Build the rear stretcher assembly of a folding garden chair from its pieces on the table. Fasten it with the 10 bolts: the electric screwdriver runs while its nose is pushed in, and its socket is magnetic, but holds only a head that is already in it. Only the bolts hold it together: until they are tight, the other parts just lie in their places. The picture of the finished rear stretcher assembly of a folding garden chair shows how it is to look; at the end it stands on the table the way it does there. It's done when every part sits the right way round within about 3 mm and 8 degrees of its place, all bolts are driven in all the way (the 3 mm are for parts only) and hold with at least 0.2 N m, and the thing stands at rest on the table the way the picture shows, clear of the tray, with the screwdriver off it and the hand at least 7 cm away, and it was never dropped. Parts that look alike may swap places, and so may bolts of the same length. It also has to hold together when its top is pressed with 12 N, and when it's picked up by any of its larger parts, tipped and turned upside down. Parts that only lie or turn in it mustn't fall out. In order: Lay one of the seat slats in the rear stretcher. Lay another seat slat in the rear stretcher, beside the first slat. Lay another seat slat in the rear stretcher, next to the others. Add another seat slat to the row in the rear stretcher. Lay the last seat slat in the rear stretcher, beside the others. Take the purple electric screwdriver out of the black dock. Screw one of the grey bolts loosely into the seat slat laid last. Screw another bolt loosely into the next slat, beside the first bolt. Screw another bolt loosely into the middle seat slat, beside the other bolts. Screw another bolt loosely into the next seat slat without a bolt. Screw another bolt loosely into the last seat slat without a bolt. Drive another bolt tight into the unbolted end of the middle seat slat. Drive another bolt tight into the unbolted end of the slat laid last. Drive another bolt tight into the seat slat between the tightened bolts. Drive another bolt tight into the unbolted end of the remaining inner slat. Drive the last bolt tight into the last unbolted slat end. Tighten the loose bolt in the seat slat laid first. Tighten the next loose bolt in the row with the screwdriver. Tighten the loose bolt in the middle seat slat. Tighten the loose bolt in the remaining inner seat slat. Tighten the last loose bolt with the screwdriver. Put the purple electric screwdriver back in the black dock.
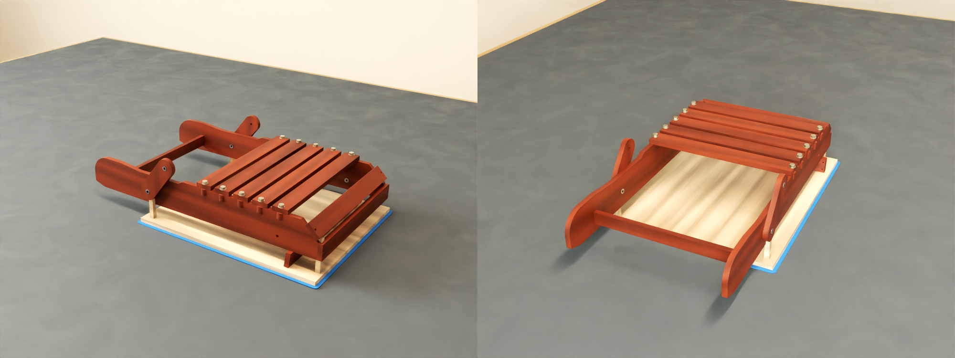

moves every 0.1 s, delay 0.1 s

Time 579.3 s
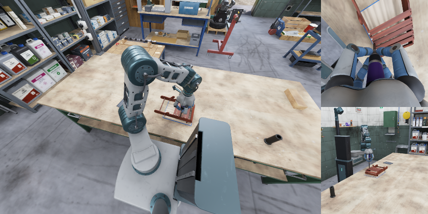C553 R537652355499600503600501500020t500480656i520500656m500520656r480500655e482550325 E425554

R500500500t501520489i460503469m504462473r537504472
R500498500t501520489i460503469m504462472r537504472
R500496500t501520489i459503468m504462472r537504472
R500494500t501520489i459503468m504462472r537504472
R500492500t501520489i459503468m504462472r537504472
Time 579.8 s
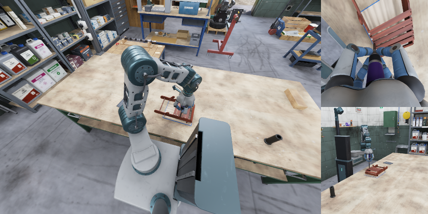C553 R537652354499600503600501500020t500480656i520500656m500520656r480500655e481550325 E425554

R500490500t501520489i460503469m504462472r537504472
R499487501t501520489i460503469m504462472r537504472
R494487502500499500500t501520489i460503469m504462473r537504472
R486488504500497500500t501520489i459503468m504462472r537504472
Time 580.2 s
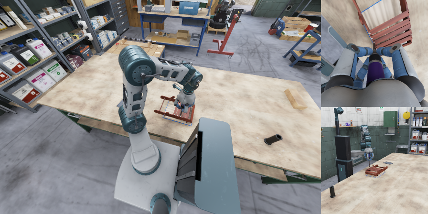C553 R537647355499600503600501500020t500480656i520500656m500520656r480500655e480550324 E425554

R479490507500495500500t501520489i459503468m504462472r537504472
R473493509500493500500t501520489i460503469m504462473r537504472
R467496511500491500500t501520489i460503469m504462472r537504472
R461498512500490500500t501520489i460503469m504462473r537504472
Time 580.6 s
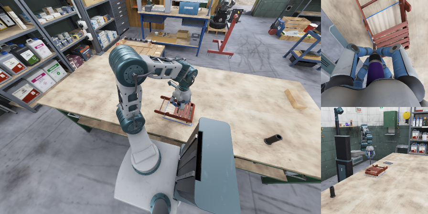C553 R529644358499600503600500507020t500480656i520500656m500520656r480500655e473549322 E425554

R455499513500490500500t501520489i459503468m504462472r537504472
R452500515500489500500t501520489i459503468m504462472r537504472
R451500516500488500500t501520489i459503468m504462472r537504472
R451500516500487500500t501520489i460503469m504462472r537504472
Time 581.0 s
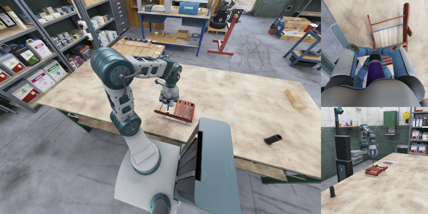C553 R510643364499600503598500522020t500480656i520500656m500520656r480500655e462548318 E425554

R450500516500487501500t501520489i460503469m504462472r537504472
R450500516500486501500t501520489i459503468m504462472r537504472
R451500516500486500500t501520489i459503468m504462472r537504472
R452499515500485500500t501520489i459503468m504462472r537504472
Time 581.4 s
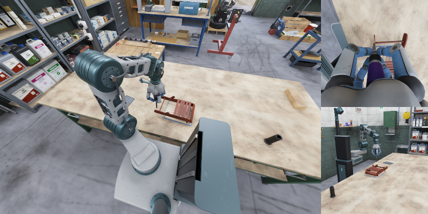C553 R489644371499600502591500541020t500480656i520500656m500520656r480500655e455548314 E425554

R452498516500485501500t501520489i460503469m504462472r537504472
R452498517500485501500t501520489i460503469m504462472r537504472
R452499516500485500500t501520489i459503468m504462472r537504472
R451499514501485500500t501520489i459503468m504462472r537504472
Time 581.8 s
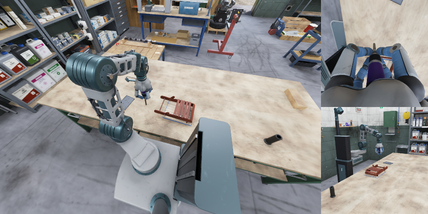C553 R468644378498600501580500560020t500480656i520500656m500520656r480500654e451548315 E425554

R451498514501485501500t501520489i459503468m504462472r537504472
R451498514500485501500t501520489i460503469m504462472r537504472
R452499514500486500500t501520489i460503469m504462472r537504472
R452499514501486500500t501520489i459503468m504462472r537504472
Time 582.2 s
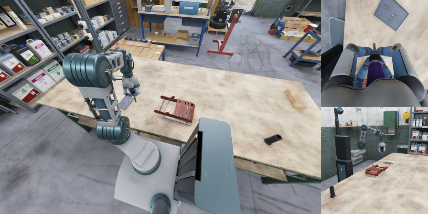C553 R447643385498600501565501576020t500481656i520500656m500520656r480500654e446549318 E425554

R454500514501487501500t501520489i459503468m504462472r537504472
R458503513500487501500t501520489i459503468m504462472r537504472
R464507512500488501500t501520489i460503469m504462473r537504472
R470512510500489501500t501520489i460503469m504462473r537504472
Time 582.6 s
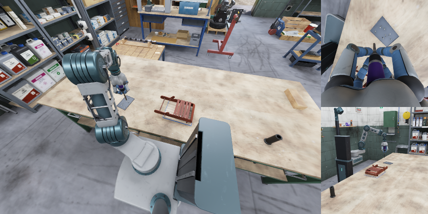C553 R427644391498600500548501588020t500481656i520500656m500520655r480500654e440552325 E425554

R477517507501490500500t501520489i459503468m504462472r537504472
R483523505501490500500t501520489i459503468m504462472r537504472
R489527503501491501500t501520489i459503468m504462472r537504472
R495528501500493501500t501520489i460503468m504462472r537504472
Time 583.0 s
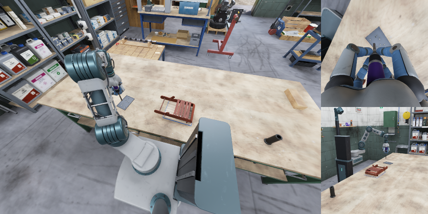C553 R417652395498600500534500594020t500481656i520500656m500520655r480500654e436556331 E425554

R500525500500495500500t501520489i460503469m504462473r537504472
R501520499t501520489i459503468m504462472r537504472
R501514499t501520489i459503468m504462472r537504472
R501508500t501520489i459503468m504462472r537504472
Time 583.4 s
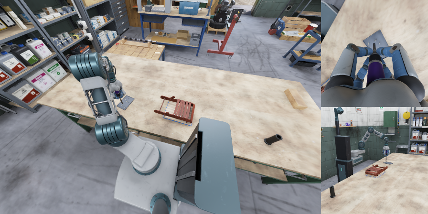C553 R416663395498600500526501596020t500481656i520500656m500520656r480500654e434559336 E425554

Rt501520489i460503468m504462472r537504472
R500500500t501520489i460504468m504462472r537504472
Rt501520489i459503468m504462472r537504472
Rt501520489i459503468m504462472r537504472
Rt501520489i459503468m504462472r537504472
Rt501520489i460504468m504462472r537504472
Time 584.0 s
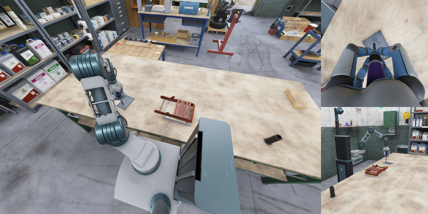C553 R416665395498600500527500596020t500481656i520500656m500520656r480500655e434560337 E425554

Rt501520489i460504468m504462472r537504472
Rt501520489i459503468m504462472r537504472
Rt501520489i459503468m504462472r537504472
Rt501520489i459503468m504462472r537504472
Rt501520489i460504468m504462472r537504472
Rt501520489i460504468m504462472r537504472
Rt501520489i459504468m504462472r537504472
Rt501520489i459503468m504462472r537504472
Rt501520489i459504468m504462472r537504472
Rt501520489i460504468m504462472r537504472
Rt501520489i460504468m504462472r537504472
Rt501520489i459504468m504462472r537504472
Rt501520489i459503468m504462472r537504472
Rt501520489i459504468m504462472r537504472
Rt501520489i460504468m504462472r537504472
Rt501520489i460504469m504462473r537504473
Rt501520489i459504468m504462472r537504472
Rt501520489i459503468m504462472r537504472
Rt501520489i459504468m504462472r537504472
Rt501520489i459504468m504462472r537504472
Rt501520489i460504469m504462473r537504473
Rt501520489i460504469m504462473r537504473
Rt501520489i459504468m504462472r537504472
Rt501520489i459503468m504462473r537504473
Rt501520489i459504468m504462472r537504472
Rt501520489i459504468m504462472r537504472
Rt501520489i459504468m504462472r537504472
Rt501520489i459504469m504462473r537504473
Rt501520489i459504469m504462473r537504473
Rt501520489i459504468m504462472r537504472
Rt501520489i459504468m504462472r537504472
Rt501520489i459504468m504462472r537504472
Rt501520489i459504469m504462473r537504473
Rt501520489i459504469m504462473r537504473
Rt501520489i459504468m504462472r537504472
Rt501520489i459504468m504462472r537504472
Rt501520489i459504468m504462472r537504472
Rt501520489i459504469m504462473r537504473
Rt501520489i459504469m504462473r537504473
Rt501520489i459504468m504462472r537504472
Rt501520489i459504468m504462472r537504472
Rt501520489i459504468m504462472r537504472
Rt501520489i459504469m504462473r537504473
Rt501520489i459504469m504462473r537504473
Rt501520489i459504468m504462472r537504472
Rt501520489i459504468m504462472r537504472
Rt501520489i459504468m504462472r537504472
Rt501520489i459504469m504462473r537504473
Rt501520489i459504469m504462473r537504473
Rt501520489i459504468m504462472r537504472
Rt501520489i459504468m504462472r537504472
Rt501520489i459504468m504462472r537504472
Rt501520489i459504469m504462473r537504473
Rt501520489i459504469m504462473r537504473
Rt501520489i459504468m504462472r537504472
Rt501520489i459504468m504462473r537504473
Rt501520489i459504468m504462472r537504472
Rt501520489i459504469m504462473r537504473
Rt501520489i459504469m504462473r537504473
R498501499t501520489i459504468m504462473r537504473
R494503498t501520489i459504468m504462473r537504473
R493504499t501520489i459504468m504462473r537504473
R497503500t501520489i459504468m504462472r537504472
R500502500t501520489i459504468m504462472r537504472
